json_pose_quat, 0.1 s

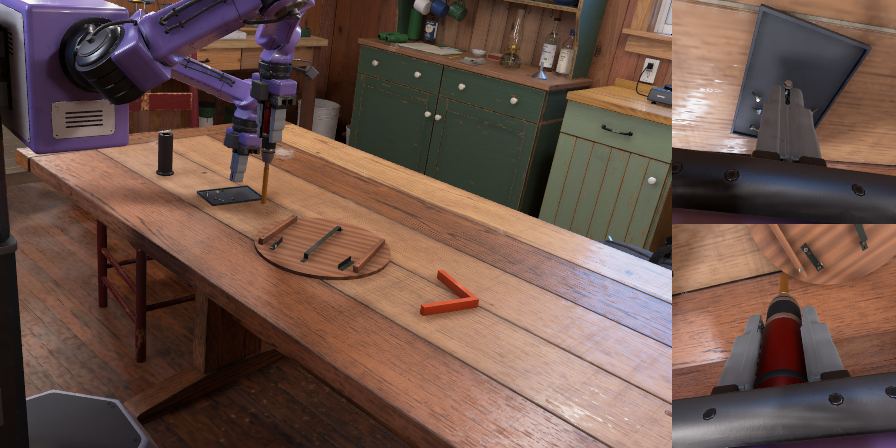R 446 -153 248, -1 -1 -100, 7 -100 1, 31. L 545 114 48, -15 -5 -99, 7 -100 4, 2. Base. Camera -372 -1288 639, 62 68 -38, 76 -63 12
{"right": {"position": [0.446, -0.153, 0.248], "rotation": [0.003, 0.999, 0.033, -0.004], "gripper": 0.031}, "left": {"position": [0.545, 0.114, 0.048], "rotation": [0.024, 0.996, 0.031, -0.077], "gripper": 0.002}, "base": [0.000, 0.000, 0.000]}

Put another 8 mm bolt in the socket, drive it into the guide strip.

{"right": {"position": [0.458, -0.099, 0.262], "rotation": [0.001, 1.000, -0.002, 0.001], "gripper": 0.000}, "left": {"position": [0.541, 0.103, 0.051], "rotation": [0.048, 0.971, 0.208, -0.110], "gripper": 0.003}}
